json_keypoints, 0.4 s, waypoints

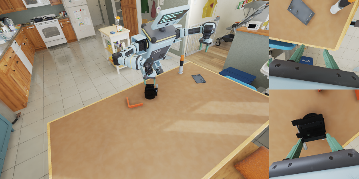R 459 -392 887, 1 1 -100, -64 -77 -1, 75. L 447 284 1009, 0 0 -100, -100 1 0, 60. Base. Camera 1273 -916 1617, -71 32 -63, 48 87 -11
{"right": {"points": [457.7, -393.4, 1007.3, 489.3, -356.2, 887.9, 428.5, -428.6, 886.6]}, "left": {"points": [447.3, 283.9, 1129.0, 406.8, 284.1, 1009.1, 487.2, 283.2, 1008.9]}, "base": [0.0, 0.0, 0.000]}

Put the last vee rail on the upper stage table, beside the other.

{"right": {"points": [458.5, -394.1, 998.7, 486.7, -360.8, 879.2, 432.3, -425.6, 878.2]}, "base": [0.0, -0.2, 0.000]}
